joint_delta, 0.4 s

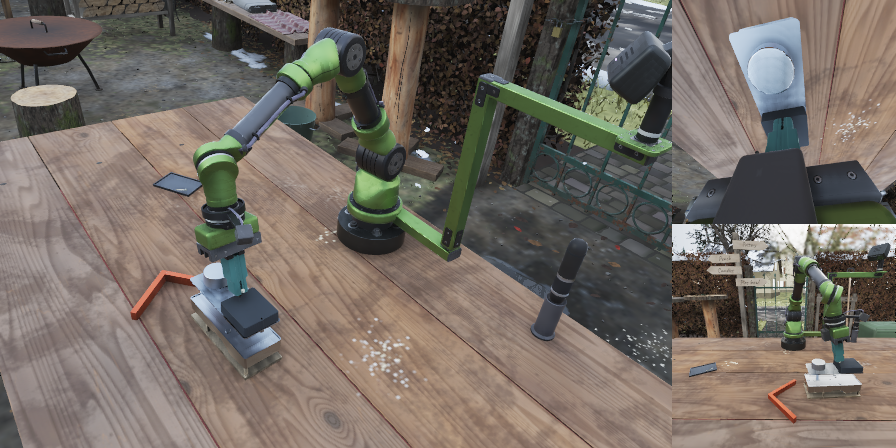R joints -9 27 3 91 -7 71 72, 441 137 142, -2 22 -97, -100 -6 0, 2. Camera 760 763 756, -53 -63 -56, -79 60 7

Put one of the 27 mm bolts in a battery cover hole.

R556505520517587494417498
